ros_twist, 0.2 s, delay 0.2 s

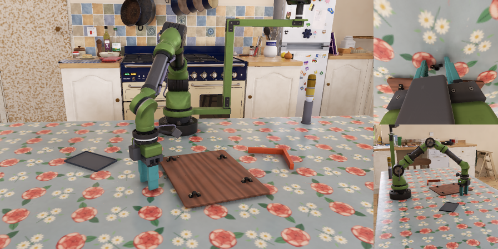R 482 -115 16, -1 3 -100, -89 -45 0, 44. Camera 1259 -83 433, -95 9 -31, 9 100 1

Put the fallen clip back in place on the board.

twist: {linear: {x: -0.009, y: 0.018, z: 0.004}, angular: {x: -0.26, y: -0.13, z: 0.00}}
gripper: {position: 0.044}
